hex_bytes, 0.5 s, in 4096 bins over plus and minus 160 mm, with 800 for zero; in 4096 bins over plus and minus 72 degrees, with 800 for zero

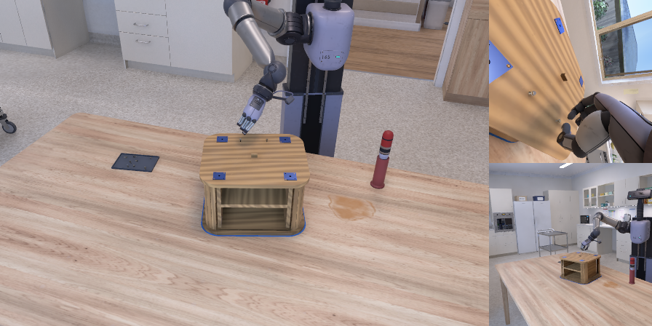R 8 694 1205, -41 90 12, -30 0 -95, 3, tips 15 28 91, 15 50 91, 6 36 62, -8 34 56. Base. Camera 912, 0 56 83, 100 -1 0

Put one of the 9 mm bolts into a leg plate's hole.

7F981C8158038027FFF72800800800800800800800800800800800800A3F22E6BE
